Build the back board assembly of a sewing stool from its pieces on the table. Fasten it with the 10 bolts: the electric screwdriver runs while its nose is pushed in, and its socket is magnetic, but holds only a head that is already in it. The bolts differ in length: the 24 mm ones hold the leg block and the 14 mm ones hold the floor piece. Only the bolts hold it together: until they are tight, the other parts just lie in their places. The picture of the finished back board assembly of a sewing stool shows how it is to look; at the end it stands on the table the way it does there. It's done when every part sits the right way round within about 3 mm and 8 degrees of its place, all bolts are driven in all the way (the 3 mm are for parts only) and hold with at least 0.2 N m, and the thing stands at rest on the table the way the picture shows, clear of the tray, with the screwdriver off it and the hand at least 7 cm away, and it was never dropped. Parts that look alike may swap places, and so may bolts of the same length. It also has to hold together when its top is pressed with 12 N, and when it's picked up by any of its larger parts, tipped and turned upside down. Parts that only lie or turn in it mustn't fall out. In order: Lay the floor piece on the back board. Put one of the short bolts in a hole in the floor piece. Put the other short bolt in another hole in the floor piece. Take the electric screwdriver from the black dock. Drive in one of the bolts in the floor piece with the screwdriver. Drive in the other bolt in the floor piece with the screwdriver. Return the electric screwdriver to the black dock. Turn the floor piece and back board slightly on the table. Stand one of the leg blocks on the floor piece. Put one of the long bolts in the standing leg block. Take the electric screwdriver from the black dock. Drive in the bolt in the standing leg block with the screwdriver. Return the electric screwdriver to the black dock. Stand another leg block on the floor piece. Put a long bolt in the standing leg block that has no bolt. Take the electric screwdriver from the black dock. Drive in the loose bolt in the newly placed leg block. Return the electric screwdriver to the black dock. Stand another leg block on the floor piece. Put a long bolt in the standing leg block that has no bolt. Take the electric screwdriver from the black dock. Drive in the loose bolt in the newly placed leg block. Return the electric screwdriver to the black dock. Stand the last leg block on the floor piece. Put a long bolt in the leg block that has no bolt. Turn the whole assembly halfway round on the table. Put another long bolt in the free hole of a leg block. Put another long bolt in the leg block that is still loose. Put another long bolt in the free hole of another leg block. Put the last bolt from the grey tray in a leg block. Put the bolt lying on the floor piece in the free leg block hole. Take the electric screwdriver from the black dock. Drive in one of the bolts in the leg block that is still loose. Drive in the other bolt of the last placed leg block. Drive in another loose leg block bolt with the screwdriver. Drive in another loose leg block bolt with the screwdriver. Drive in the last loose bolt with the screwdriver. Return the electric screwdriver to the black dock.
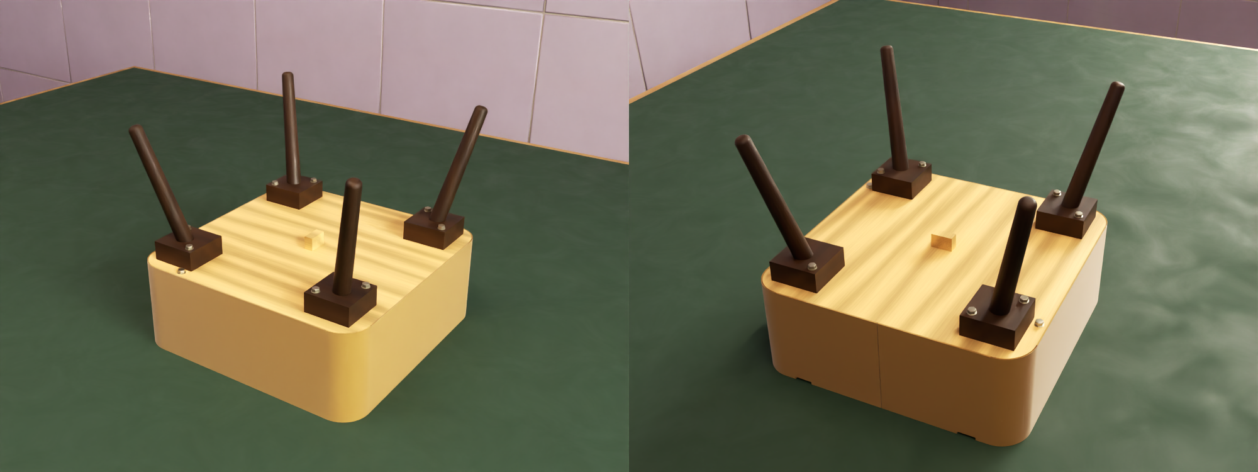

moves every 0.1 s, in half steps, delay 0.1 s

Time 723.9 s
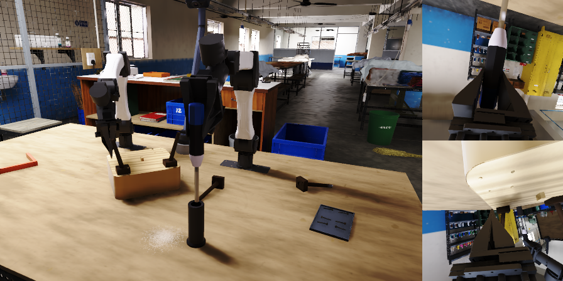C517 R418586483531564430591500541000 L491542402469541414594498465034

L492438494472502512500
L492440494
L493446492
L493452492
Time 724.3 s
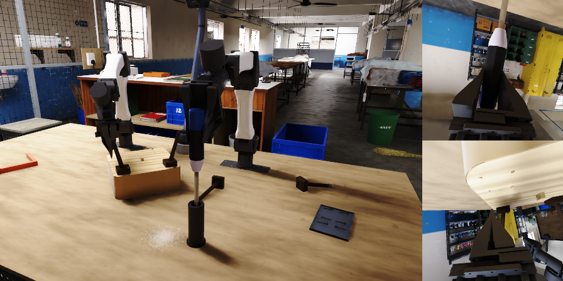C517 R418586483531564430591500541000 L491546402469540414594498465034

L493458492
L494460489
L492458488
L493456486
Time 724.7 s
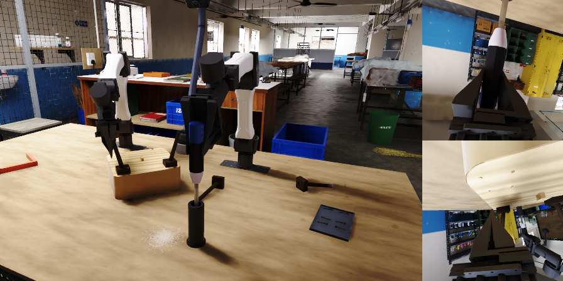C517 R418586483531564430591500541000 L491554402469540414594498465034

L491460486474500511500
L492468484475500509500
L496468482
L493464481
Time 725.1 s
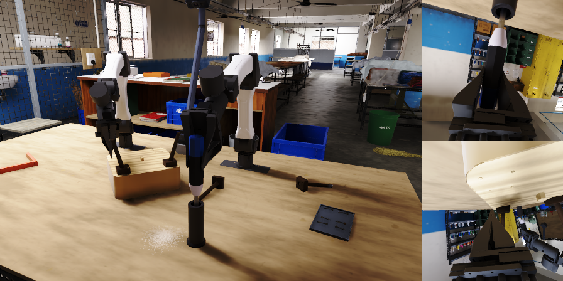C517 R418586483531564430591500541000 L491562402469541414594498465034

L493458481
L491454482
L491452480477500508500
L495452479
